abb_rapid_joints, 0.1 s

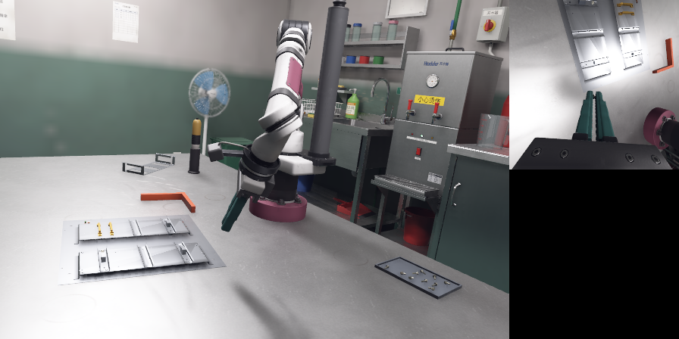R joints -49 47 83 -46 83 -116, 325 246 99, 6 -46 -88, -48 -79 38, 4. Camera 711 862 376, -57 -79 -22, -82 56 10
MoveAbsJ [-49.2,47.1,83.1,-45.6,83.2,-115.7], vmax, fine, tool0;
g_MoveTo 4.5;

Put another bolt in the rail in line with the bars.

MoveAbsJ [-40.4,49.6,75.6,-41.2,83.0,-124.8], vmax, fine, tool0;
g_MoveTo 0.0;
